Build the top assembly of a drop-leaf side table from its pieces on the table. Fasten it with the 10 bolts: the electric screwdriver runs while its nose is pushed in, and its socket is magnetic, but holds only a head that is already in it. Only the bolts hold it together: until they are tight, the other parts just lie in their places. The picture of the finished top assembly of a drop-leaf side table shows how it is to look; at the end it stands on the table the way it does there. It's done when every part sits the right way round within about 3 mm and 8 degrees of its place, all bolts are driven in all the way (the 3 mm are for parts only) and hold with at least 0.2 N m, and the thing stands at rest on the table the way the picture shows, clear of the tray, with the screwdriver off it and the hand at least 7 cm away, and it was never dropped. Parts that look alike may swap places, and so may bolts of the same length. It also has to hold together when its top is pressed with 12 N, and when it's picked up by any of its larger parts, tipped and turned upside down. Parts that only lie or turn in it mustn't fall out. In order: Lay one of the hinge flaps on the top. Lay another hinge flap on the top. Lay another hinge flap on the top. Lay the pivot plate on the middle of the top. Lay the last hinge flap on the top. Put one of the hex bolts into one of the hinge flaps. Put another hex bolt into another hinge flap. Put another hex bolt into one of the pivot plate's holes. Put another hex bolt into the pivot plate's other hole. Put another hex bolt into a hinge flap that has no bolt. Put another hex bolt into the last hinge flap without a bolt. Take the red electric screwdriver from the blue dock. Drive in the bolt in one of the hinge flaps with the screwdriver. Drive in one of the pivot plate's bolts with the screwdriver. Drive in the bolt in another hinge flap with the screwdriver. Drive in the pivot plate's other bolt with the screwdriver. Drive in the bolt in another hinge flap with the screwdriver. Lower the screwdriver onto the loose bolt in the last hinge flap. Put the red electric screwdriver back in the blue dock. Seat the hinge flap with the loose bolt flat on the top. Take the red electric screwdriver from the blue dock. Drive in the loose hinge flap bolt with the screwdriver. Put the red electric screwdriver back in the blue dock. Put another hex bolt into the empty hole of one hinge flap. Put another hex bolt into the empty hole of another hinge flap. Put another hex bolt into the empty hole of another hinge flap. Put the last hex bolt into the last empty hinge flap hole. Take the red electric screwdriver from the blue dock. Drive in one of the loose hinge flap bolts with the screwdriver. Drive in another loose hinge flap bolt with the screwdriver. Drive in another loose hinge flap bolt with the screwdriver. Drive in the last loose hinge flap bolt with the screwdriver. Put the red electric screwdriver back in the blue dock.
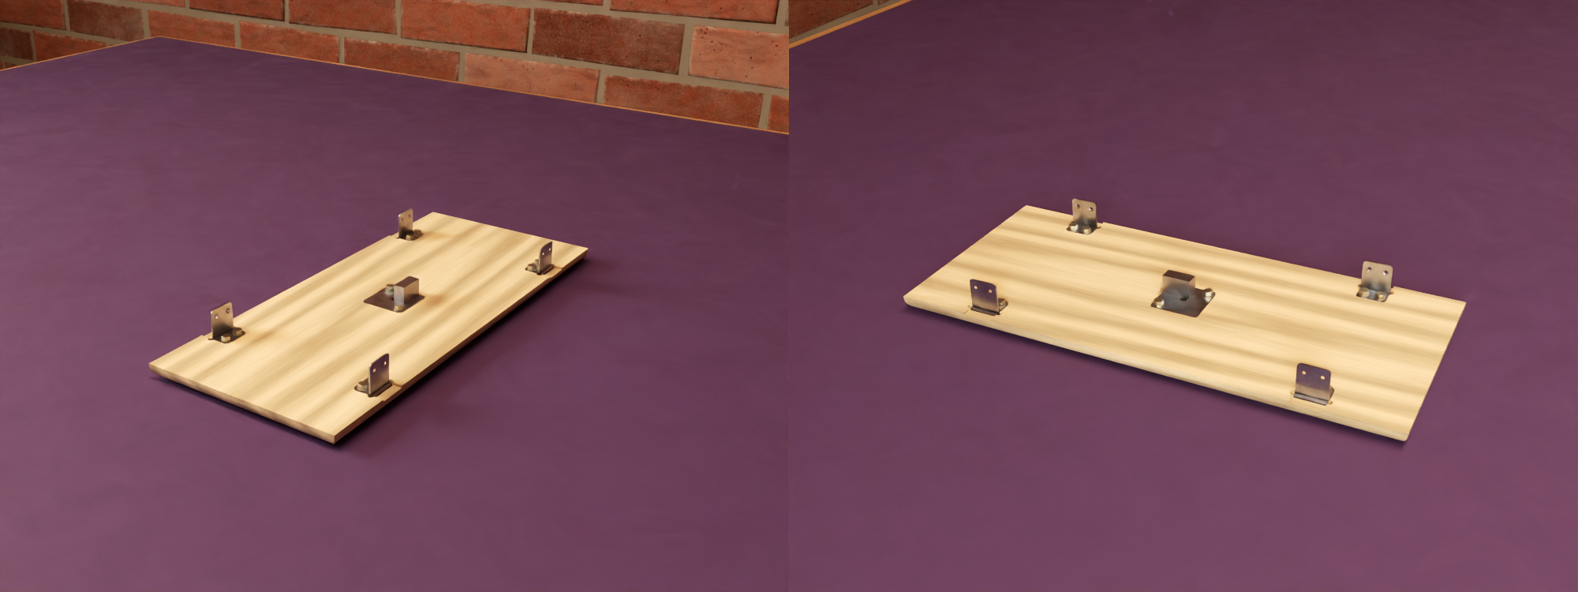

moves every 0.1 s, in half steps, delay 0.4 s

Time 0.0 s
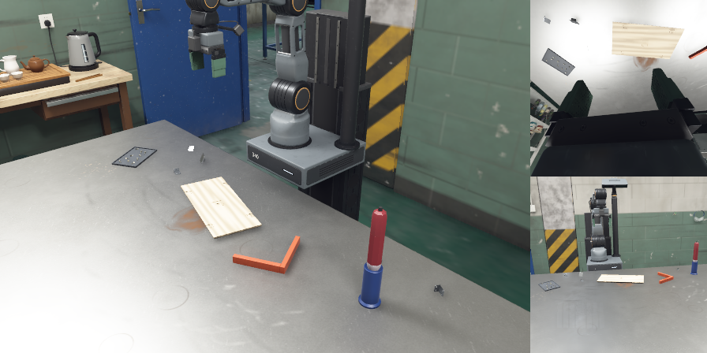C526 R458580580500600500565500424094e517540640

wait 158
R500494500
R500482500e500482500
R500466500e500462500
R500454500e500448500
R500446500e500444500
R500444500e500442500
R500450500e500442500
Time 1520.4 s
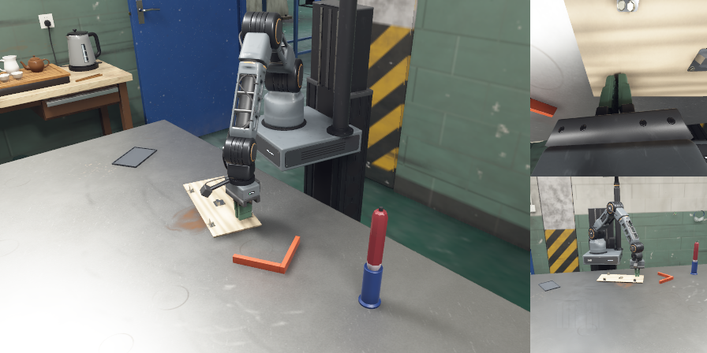C526 R483667525500600500444500583005e497552579

hold
hold
hold
R500502500
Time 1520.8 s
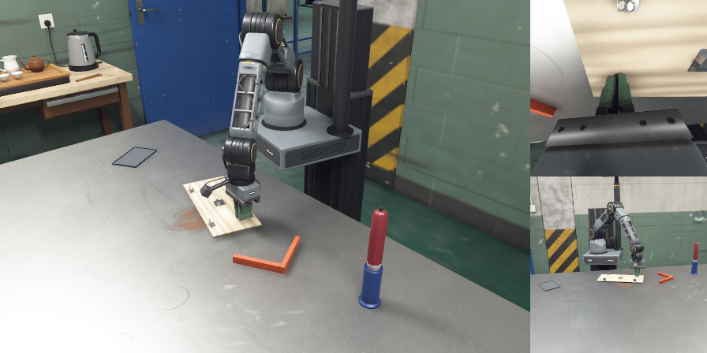C526 R483667525500600500444500583005e497552579

R500504500
R500504500
R500504500
R500506500
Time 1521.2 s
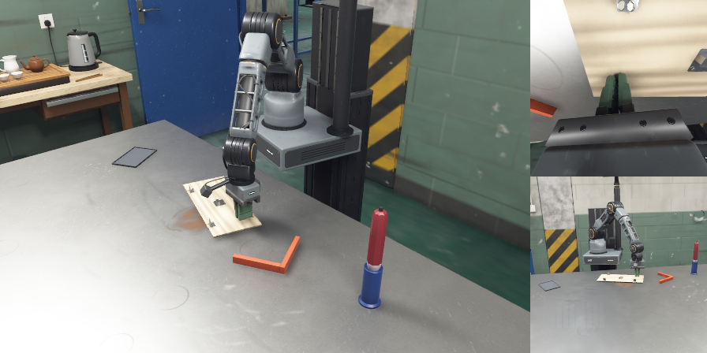C526 R483667526500600500444500583005e497552579

hold
R500500500
hold
hold
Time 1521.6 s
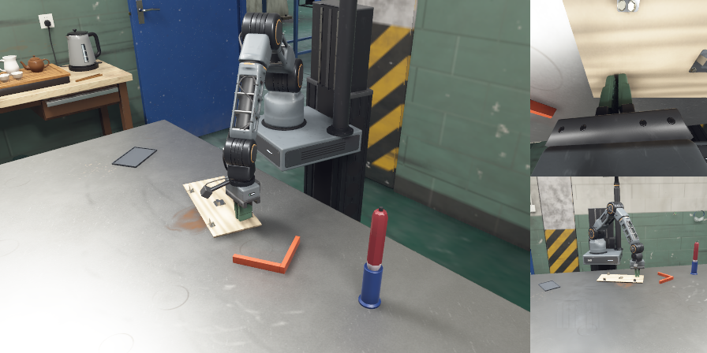C526 R483667525500600500444500583005e497552578

hold
hold
hold
hold
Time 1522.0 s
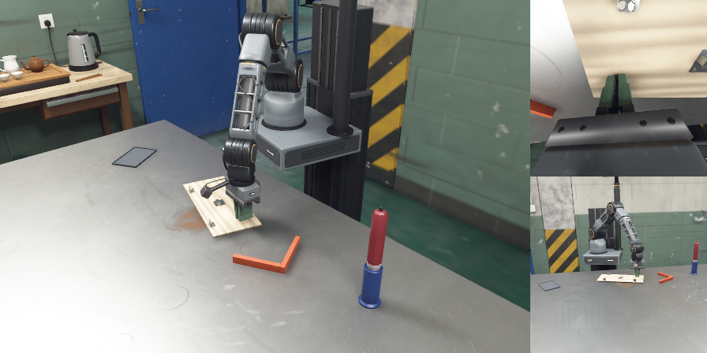C526 R483667525500600500444500583005e497552578

hold
hold
hold
hold
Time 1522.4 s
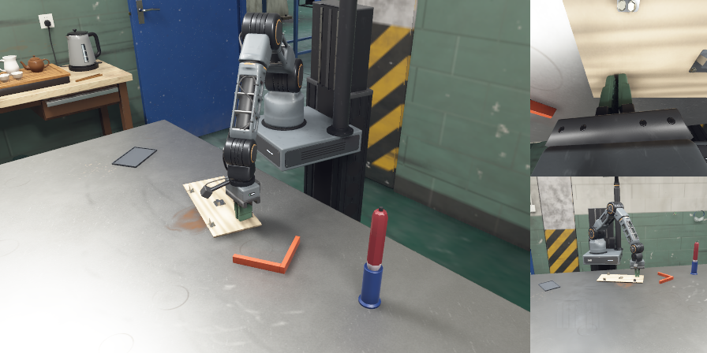C526 R483667525500600500444500583005e497552578

hold
hold
hold
hold
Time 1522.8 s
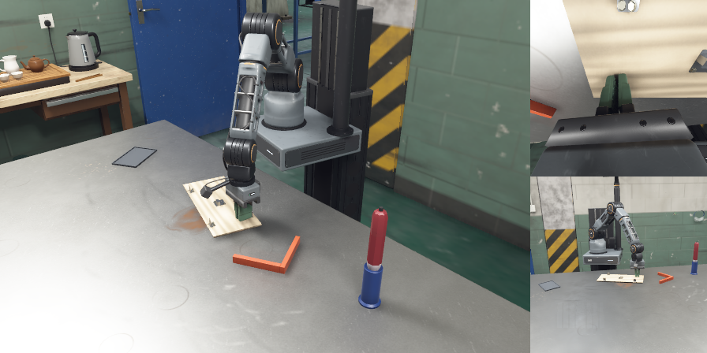C526 R483667525500600500444500583005e497552578

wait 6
R500500500500500500515
R500500500500500500505
hold
hold
hold
hold
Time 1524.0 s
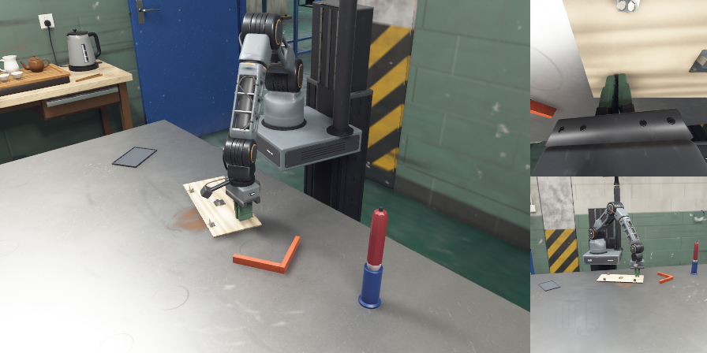C526 R483667525500600500444500583005e497552578

R500496500
R500484500
R499474502
R499468502
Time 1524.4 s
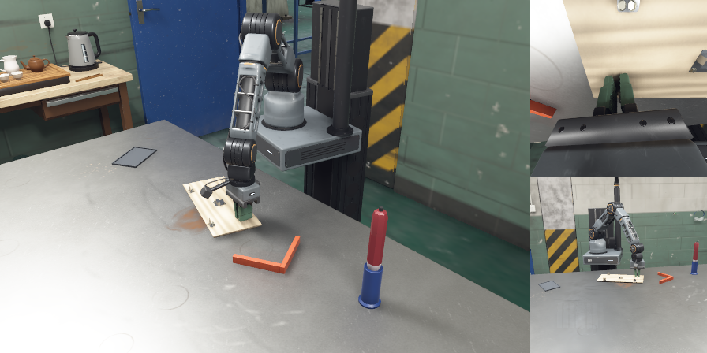C526 R483667525500600500444500583010e497552578

R500472500
hold
R500496500
hold
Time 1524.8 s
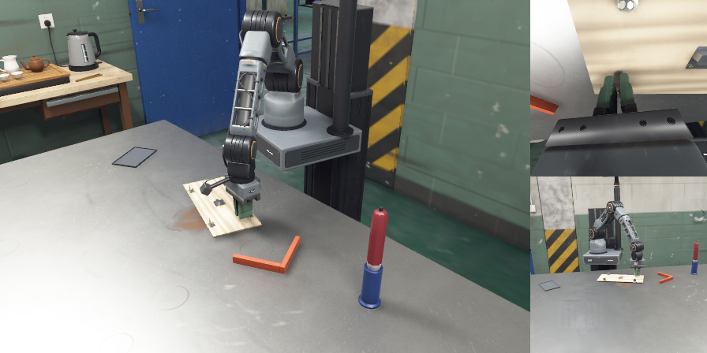C526 R483664526500600500444500583010e497549581

hold
hold
hold
hold
